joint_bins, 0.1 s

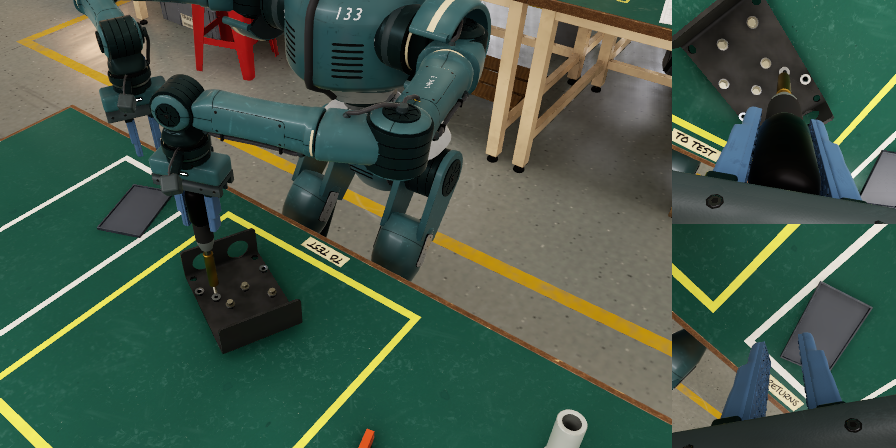R joints 96 54 -90 120 -84 89 6, 389 -195 193, 1 4 -100, 87 -50 -1, 24. L joints 93 19 -87 87 -87 94 -92, 478 41 201, 0 0 -100, 33 -94 0, 36. Torso joints 352. Base. Camera 961 697 867, -59 -47 -65, -62 79 -1

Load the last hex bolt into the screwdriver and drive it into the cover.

128 127 128 128 128 129 129 55 128 128 128 128 128 128 128 0 128 128 128 128
